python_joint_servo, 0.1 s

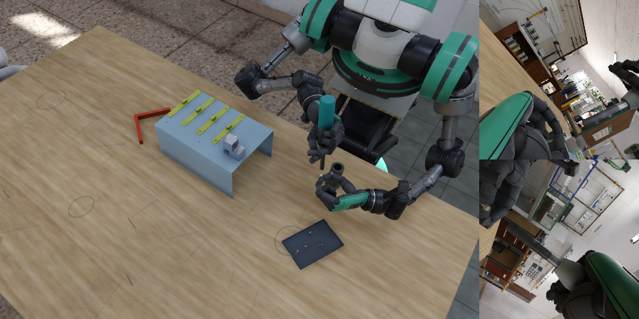R joints 69 22 -45 115 30 -49 -57, 604 61 324, 99 12 -9, -12 99 0, 0, tips 15 51 120, 24 46 124, 5 37 118, -10 39 72, -22 38 69. L joints 22 21 -8 105 108 -45 25, 542 63 180, -11 -97 22, -99 11 -1, 0, tips 18 -39 106, 19 -52 108, 6 -44 68, -10 -41 61, -21 -40 55. Torso joints 158. Base. Camera 1146 260 1013, -50 -38 -78, -60 80 -1
right.servo_j([1.209, 0.385, -0.787, 2.009, 0.515, -0.863, -1.001])
right.gripper.move(0.000)
right.move_thumb(0.015, 0.051, 0.120)
right.move_index(0.024, 0.046, 0.124)
right.move_middle(0.005, 0.037, 0.118)
right.move_ring(-0.010, 0.039, 0.072)
right.move_little(-0.022, 0.038, 0.069)
left.servo_j([0.386, 0.361, -0.132, 1.835, 1.883, -0.788, 0.434])
left.gripper.move(0.000)
left.move_thumb(0.018, -0.039, 0.106)
left.move_index(0.019, -0.052, 0.108)
left.move_middle(0.006, -0.044, 0.068)
left.move_ring(-0.010, -0.041, 0.061)
left.move_little(-0.021, -0.040, 0.055)
torso.move(0.158)
base.move(0.000, 0.000, 0.000)

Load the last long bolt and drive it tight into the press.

right.servo_j([1.213, 0.384, -0.786, 2.008, 0.522, -0.871, -0.999])
right.move_thumb(0.029, 0.075, 0.104)
right.move_index(0.014, 0.021, 0.109)
right.move_middle(0.004, 0.032, 0.114)
right.move_ring(-0.010, 0.040, 0.066)
right.move_little(-0.021, 0.039, 0.060)
left.servo_j([0.377, 0.351, -0.128, 1.820, 1.893, -0.799, 0.406])
left.move_thumb(0.018, -0.042, 0.104)
left.move_index(0.019, -0.050, 0.107)
left.move_middle(0.006, -0.044, 0.069)
